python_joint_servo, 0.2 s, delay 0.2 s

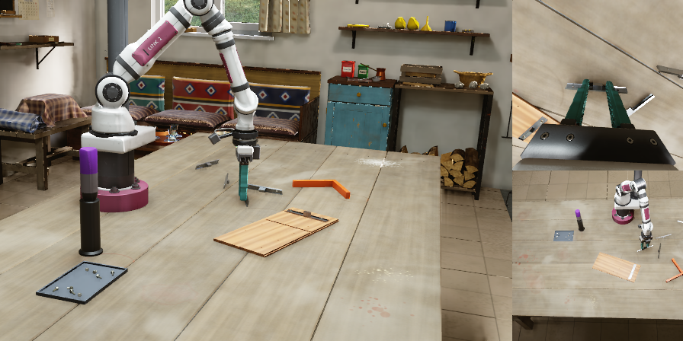R joints -28 37 122 -6 24 -1, 295 157 778, 0 1 -100, -38 92 0, 32. Camera 752 -1339 1242, -26 93 -25, 96 28 4
arm.servo_j([-0.486, 0.647, 2.127, -0.099, 0.423, -0.021])
arm.gripper.move(0.032)

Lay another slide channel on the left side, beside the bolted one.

arm.servo_j([-0.481, 0.666, 2.075, -0.109, 0.460, -0.035])
